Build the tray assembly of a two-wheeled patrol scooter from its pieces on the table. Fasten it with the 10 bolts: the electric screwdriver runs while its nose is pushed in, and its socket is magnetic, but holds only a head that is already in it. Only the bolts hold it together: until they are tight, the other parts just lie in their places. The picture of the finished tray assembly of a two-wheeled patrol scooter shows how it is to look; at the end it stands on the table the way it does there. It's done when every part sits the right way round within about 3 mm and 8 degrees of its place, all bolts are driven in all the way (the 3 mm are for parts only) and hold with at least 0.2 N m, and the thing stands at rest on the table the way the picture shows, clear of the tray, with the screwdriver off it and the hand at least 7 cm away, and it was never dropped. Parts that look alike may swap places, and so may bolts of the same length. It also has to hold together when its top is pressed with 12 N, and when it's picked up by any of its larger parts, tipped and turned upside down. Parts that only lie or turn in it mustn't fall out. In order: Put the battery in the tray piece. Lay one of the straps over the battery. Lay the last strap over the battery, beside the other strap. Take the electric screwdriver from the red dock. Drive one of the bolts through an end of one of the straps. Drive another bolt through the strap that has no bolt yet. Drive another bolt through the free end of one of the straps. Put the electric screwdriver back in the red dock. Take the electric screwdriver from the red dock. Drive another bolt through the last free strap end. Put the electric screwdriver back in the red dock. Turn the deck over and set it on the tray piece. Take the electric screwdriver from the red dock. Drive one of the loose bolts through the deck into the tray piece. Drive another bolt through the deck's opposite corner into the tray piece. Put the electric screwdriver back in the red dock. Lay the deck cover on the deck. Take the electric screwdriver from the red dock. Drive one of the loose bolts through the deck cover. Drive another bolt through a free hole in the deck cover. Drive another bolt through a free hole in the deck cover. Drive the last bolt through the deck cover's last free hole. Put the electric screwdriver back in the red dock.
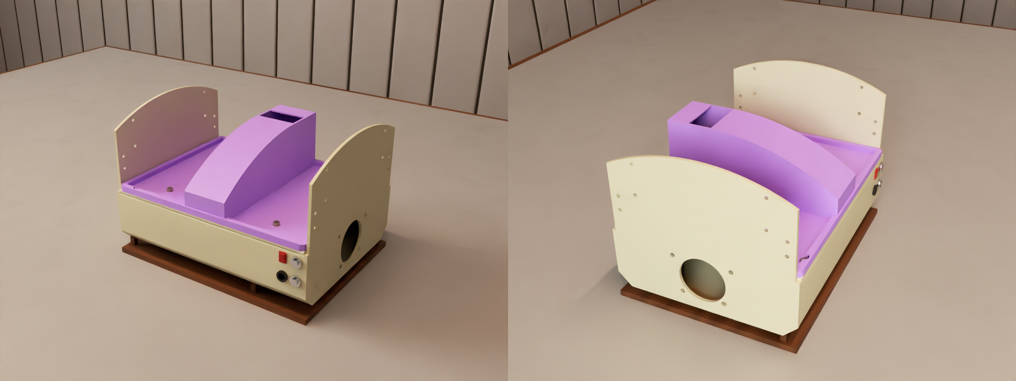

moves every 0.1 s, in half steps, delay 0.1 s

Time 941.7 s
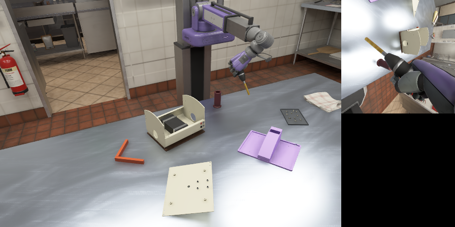C532 R587625550489573568421535449000t535565602i519533577m505529574r492526569l480528565e604574556

R593526494490552463500
R595518487495552466500
R597512482500550468500
R597506475503548472500
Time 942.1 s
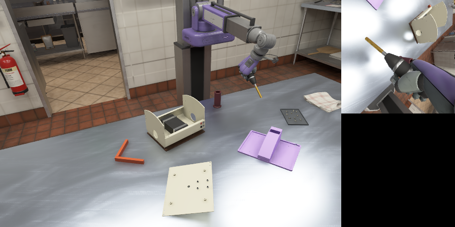C532 R607631548528574561418552475000t536566601i519533577m505529574r492526569l478527563e606575551

R599504473503548472500t498508495l504502489
R598504471501546472500l504502490
R597506469499546473500
R597508469495546472500
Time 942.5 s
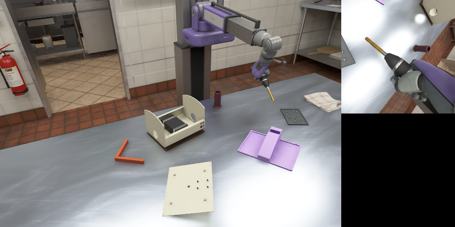C532 R628632542559565549425566502000t536565602i519533577m505529574r492526569l479527563e611578544

R596510472493546473500l505502490
R596512472488546472500r499502489
R595512468487544473500
R596512465487544473500l505503491
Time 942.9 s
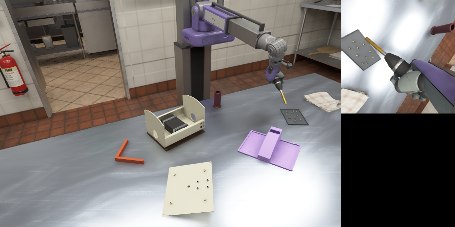C532 R649634535581554524442579519000t536565602i519533577m505529574r491526568l479527563e616582545

R595510462487544473500
R594508460487546473500
R591506458487546473500
R584502461487542475500m501500499
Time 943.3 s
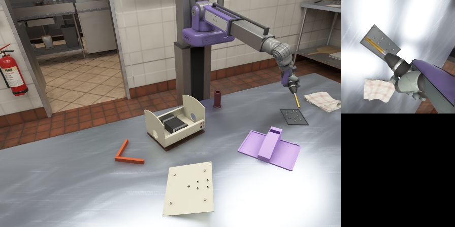C532 R668636525592539495464590526000t536565602i519533577m505529574r491526568l479528564e624588548

R573500465488536479500r500502489
R552500474492526484500
R533498485494518489500
R515496493l505502491
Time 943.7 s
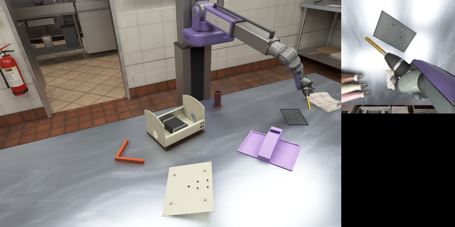C532 R682637518593525473482595527000t536566601i519533577m506529574r491526568l479528564e631593550

Rm499500499
Rt498509495l505503492
hold
Rr500501489
R498498501499502503500i499498475
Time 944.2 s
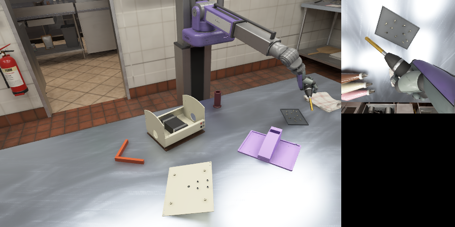C532 R683637517593523470484595526000t536565602i519533577m505529574r491526568l479528564e632593551

Rl504502492
R498496501
hold
Rm500499498
Rt497508494
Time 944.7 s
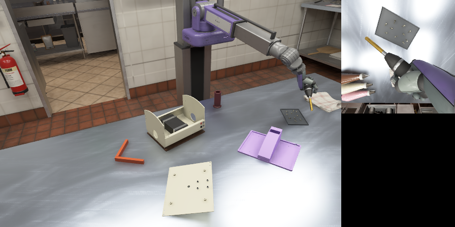C532 R683637517592524470484595526000t536566601i519533577m505528574r492526568l479528564e632593551

hold
hold
R496496501501498502500
Ri500498475m500500499
Rt498507496l504502493
hold
hold
Rr501501489
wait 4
Rm501501499
Rr500501488
hold
Rm500500498
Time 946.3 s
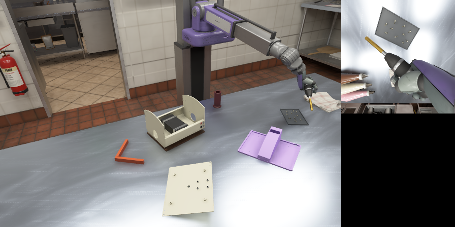C532 R683637517592524470483595526000t536565602i519533577m506528574r491526568l479528564e632593550

hold
Rl504502494
Rt498507496
Rm499500498
Rr499501488
hold
hold
Rt499507496
hold
hold
Rr500501488
Rt498507495
Rm501499499
hold
hold
hold
Rr501502488
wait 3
Rm499500498
Rt497506496
hold
Rr500501488
Rt498506497
hold
Rm500501498l504501494
hold
hold
Rr499502488
hold
Rm501500499
hold
Rt498507496
Rr500502488
Rl504502495
hold
hold
Rm500499498
R497498503
R489506512496496501500t498507495
R481516524494492502500m499500499
R467532541492484503500
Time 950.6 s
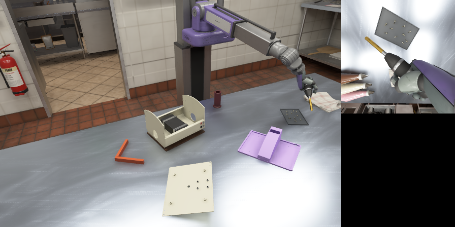C532 R682638518593524472483595524000t536565602i519533577m506529574r491526568l479528564e630594552

R459546552491478503500r501502488
R448556560487474505500
R446560558487474506500
R452556552489476506500m500500498
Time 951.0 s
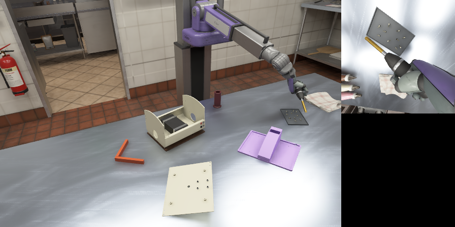C532 R674648529596524484478596514000t536565601i519533577m505529574r492526568l479528564e622603560

R462546543491482505500
R474532528492488503500r500502488
R484516516496492501500m501500498
R492506507499496503500
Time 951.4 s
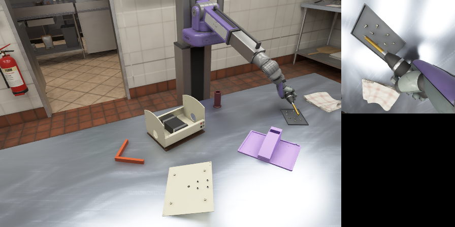C532 R668657537597525494475597506000t536565601i519533577m505529574r492526568l479528564e617610564

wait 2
Rt498507496
hold
Rr499502488l504501494
hold
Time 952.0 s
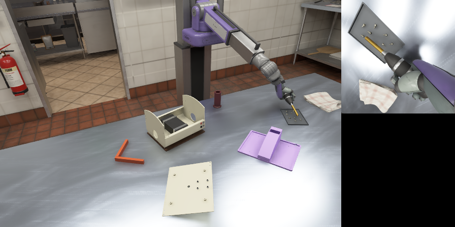C532 R667658537596526495474596506000t536565602i519533577m506529574r492526568l479528564e617610564

hold
hold
Rm499500499
Rr500502488
hold
hold
hold
hold
Rm501500498
hold
hold
hold
Rl504502495
hold
Rr501502488
hold
hold
hold
Rr500502488
hold
Rm499500498
hold
Rt498508495
hold
hold
hold
Rm501500499
hold
Rr499502488
hold
hold
hold
hold
Rl504501494
Rm500500498r500502488
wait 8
Rm499500498
Rr501502488
hold
hold
Rl504502495
Rm501500498
hold
Rr500502487
Ri499498475
hold
hold
hold
hold
R499502496i500498475
R501508491498496501500r499502487
R502512489
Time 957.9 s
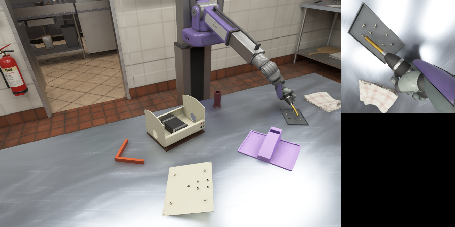C532 R668659536596526495474597505000t536565602i519533577m506529574r492526568l479528564e617611563

R501510491
R500508494501498502500
R498504494
R497500492
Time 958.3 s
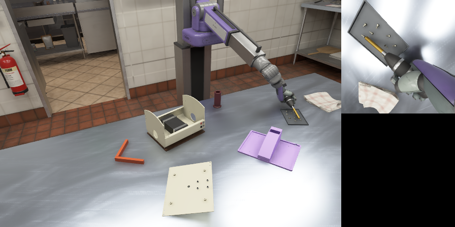C532 R668661535596526497474596505000t536565602i519533577m506529574r491526568l479528564e618613560

R499498492r500502487
R501496489m499500499
R503496484
R503496478l504501494
